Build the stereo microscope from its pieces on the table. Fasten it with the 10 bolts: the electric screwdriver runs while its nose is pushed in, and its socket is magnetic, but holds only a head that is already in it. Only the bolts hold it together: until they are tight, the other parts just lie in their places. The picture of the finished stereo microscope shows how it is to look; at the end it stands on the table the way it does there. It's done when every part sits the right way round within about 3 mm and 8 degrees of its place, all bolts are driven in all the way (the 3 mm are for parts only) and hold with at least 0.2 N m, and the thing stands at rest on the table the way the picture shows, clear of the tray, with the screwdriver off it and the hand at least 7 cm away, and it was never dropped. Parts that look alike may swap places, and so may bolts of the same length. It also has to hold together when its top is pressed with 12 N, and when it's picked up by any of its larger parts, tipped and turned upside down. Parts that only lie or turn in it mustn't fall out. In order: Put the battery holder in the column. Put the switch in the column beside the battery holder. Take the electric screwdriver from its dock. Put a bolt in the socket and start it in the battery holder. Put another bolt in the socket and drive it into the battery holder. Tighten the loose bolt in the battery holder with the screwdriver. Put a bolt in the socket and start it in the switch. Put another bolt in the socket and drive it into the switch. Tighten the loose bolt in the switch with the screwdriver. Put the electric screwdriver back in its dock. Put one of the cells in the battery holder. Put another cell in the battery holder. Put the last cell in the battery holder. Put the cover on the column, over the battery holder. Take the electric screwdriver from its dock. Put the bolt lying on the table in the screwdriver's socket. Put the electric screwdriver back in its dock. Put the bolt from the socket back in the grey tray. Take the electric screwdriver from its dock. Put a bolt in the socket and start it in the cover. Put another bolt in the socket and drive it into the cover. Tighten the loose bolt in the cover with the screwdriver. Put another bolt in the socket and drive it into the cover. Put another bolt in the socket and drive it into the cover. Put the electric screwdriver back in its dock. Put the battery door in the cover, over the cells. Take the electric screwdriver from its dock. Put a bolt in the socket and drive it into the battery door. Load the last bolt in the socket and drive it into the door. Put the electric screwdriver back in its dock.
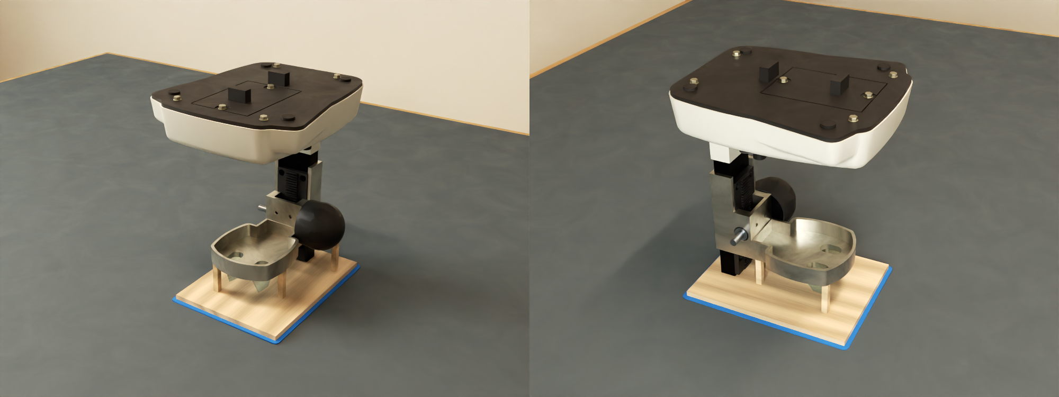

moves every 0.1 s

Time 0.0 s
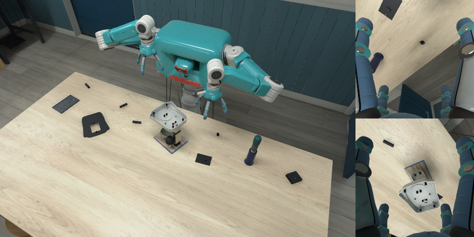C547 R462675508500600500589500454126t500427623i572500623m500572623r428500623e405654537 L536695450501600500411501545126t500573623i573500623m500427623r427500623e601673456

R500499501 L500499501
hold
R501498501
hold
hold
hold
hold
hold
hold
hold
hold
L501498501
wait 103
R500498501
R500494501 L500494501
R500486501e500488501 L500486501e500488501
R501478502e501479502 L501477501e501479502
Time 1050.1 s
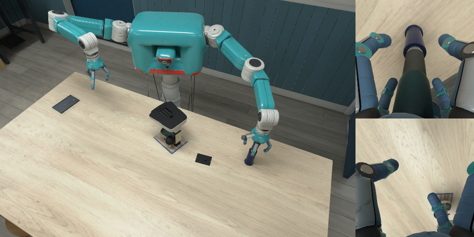C547 R393692505500600500599500489062t500463624i596500609m500538623r404500609e342638556 L589733419498600502410498544083t500549623i548500623m500452623r452500623e589672490

L500504501
L500498501
hold
hold
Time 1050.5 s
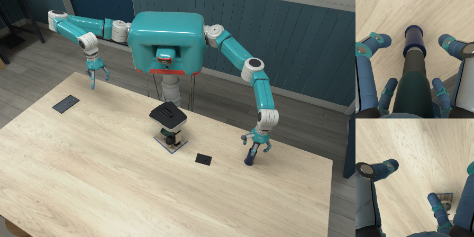C547 R393692505500600500599500489062t500463624i596500609m500538623r404500609e342638556 L589733419498600501410498544083t500549623i548500623m500452623r452500623e589672490

hold
hold
hold
Lt500496500i496500500m500504500r504500500
Lt500495500m500505500r505500500
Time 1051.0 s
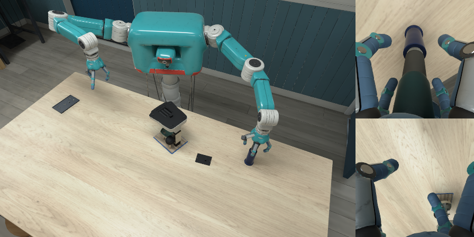C547 R393692505500600500599500489062t500463624i596500609m500538623r404500609e342638556 L589733419498600502410498544080t500547623i547500623m500453623r453500623e589672490

L501499500i495500500m500505500r505500500
Lt500495500i495500500m500505500r505500500
Lt500495500i495500500m500505500r505500500
L500499501500500501500t500495500i495500500m500505500r505500500
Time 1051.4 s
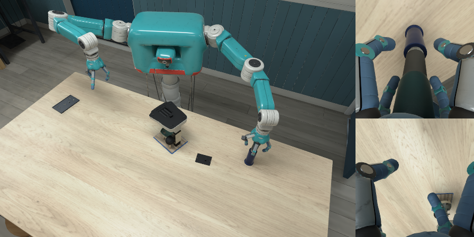C547 R393692505500600500599500489062t500463624i596500609m500538623r404500609e342638556 L590733419498600502410498544068t500541623i541500623m500459623r459500623e588672490

Lt500495500i495500500m500505500r505500500
Lt500495500i495500500m500505500r505500500
Lt500495500i495500500m500505500r505500500
Lt500495500i494500500m500505500r505500500
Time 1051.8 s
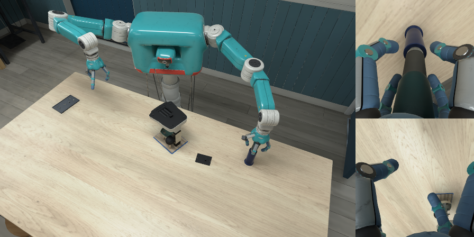C547 R393692505500600500599500489062t500463624i596500609m500538623r404500609e342638556 L590733419498600502410497544057t500535623i536500624m500464623r464500623e589672490

Lt500494500i494500500m500505500r505500500
Lt500494500i494500500m500505500r505500500
Lt500494500i494500500m500505500r505500500
Lt500494500i494500500m500505500r505500500
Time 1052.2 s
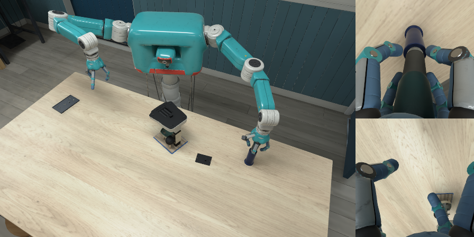C547 R393692505500600500599500489062t500463624i596500609m500538623r404500609e342638556 L590733419498600502410497544045t500528623i529500624m500470623r469500623e589672490

Lt500494500i494500500m500505500r505500500
Lt500494500i494500500m500505500r505500500
Lt500494500i494500500m500505500r505500500
Lt500494500i494500500m500505500r505500500
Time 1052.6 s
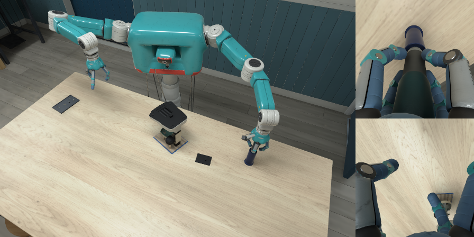C547 R393692505500600500599500489062t500463624i596500609m500538623r404500609e342638556 L590733419498600502410497544033t500522623i524500624m500475623r474500623e589672490

Lt500494500i494500500m500505500r505500500
Lt500499500i494500500m500505500r505500500
Lt500500499i494500499m500505500r505500500
Li499500499m500503500r505500500
Lt500493497i492500496m500507497r506500497
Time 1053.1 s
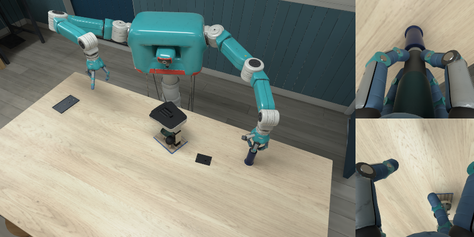C547 R393692505500600500599500489062t500463624i596500609m500538623r404500609e342638556 L590733419498600502410497544026t500519623i519500624m500480624r480500624e589672490

Lt500484493i478500489m500519490r519500490
Lt500476487i467500479m500530481r530500481
Lt500475484i465500475m500533477r532500477
Lt500476485m500532478r532500478
hold
hold
hold
hold
hold
hold
hold
hold
hold
hold
hold
Li466500476
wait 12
Rt500494501m500506501
Rt500482503m500518503 Lt500477486
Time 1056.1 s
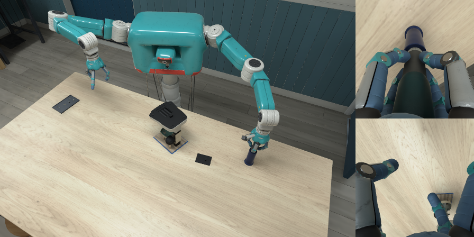C547 R393692505500600500599500489063t500462624i596500609m500538623r404500609e342638556 L589733419497600502410497544022t500517623i517500623m500481623r481500622e589672490

Rt500471501m500527502
Rt500474499m500528499
Rt500483497m500520497
Rt500489497 Lm501532477
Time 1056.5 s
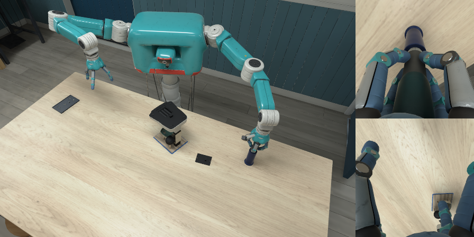C547 R393692505500600500599500489123t500432625i596500609m500568625r404500609e342638556 L589733419497600502410497544022t500517623i517500623m500481623r481500622e589672490

Rt500494498 Lm501532477
Rt500497499
Rt500501500 Lm501532478
Rt500501500 Lm501532478r532501478
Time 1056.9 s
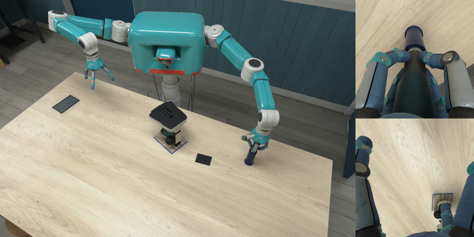C547 R393692505500600500599500489126t500428623i596500609m500572623r404500609e342638556 L589733419497600502410497544022t500517623i517500623m500481623r481500622e589672490

Lm501532478r532501478
Lm501532478r532501478
Lm501532478r532501478
Li467501476m501532478r532501478
Li467501476m501532478r532501478
Li467501476m501532478r532501478
Li467501476m501532478r532501478
Li467501476m501532478r532501478
Li467501476m501532478r532501478
Li467501476m501532477r532501478
Li467501476m501532477
Li467501476m501532477
Li467501476m501532477
R500499501t500502500m500498500 Li467501476m501532477r532501477
R496503503t500511500m500490500 L500496501i467501476m501532477r532501477
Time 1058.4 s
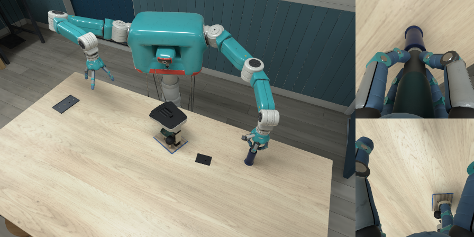C547 R392693505500600500599500489126t500429623i596500609m500571624r404500609e342638556 L589733419497600502410497544022t500517623i517500623m500481623r481500622e589672490

R490508506t500512500m500489500 L500494501i467501476m501532477r532501477
R479517513500501500500t500511500m500489500 L500486501i466501476m501532477r532501477
R468526519t500508500m500490499 L499477501i467501476m501532477r532501477
R464531521500501500500t500506500m500490500 L499466502i467501476m501532477r532501477
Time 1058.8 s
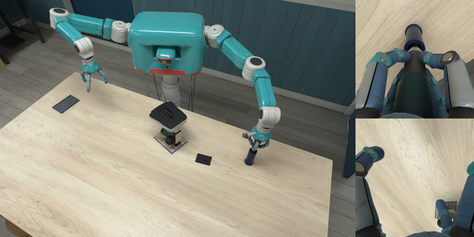C547 R382702511500600500599500488101t500443623i596500609m500557623r404500609e339640566 L589727419498600502410497544022t500517623i517500623m500481623r481500622e590670490

R464532520500502500500t500505500m500489500 L499459502i467501476m501532477r532501477
R462533520t500505500m500488500 L500456502i467501476m501532477r532501477
R460534521499501500500t500506500m500489498 L499456501i467501476m501532477r532501477
R461533522499502500500t500507500m500489495 L494457503i467501476m501532477r532501477
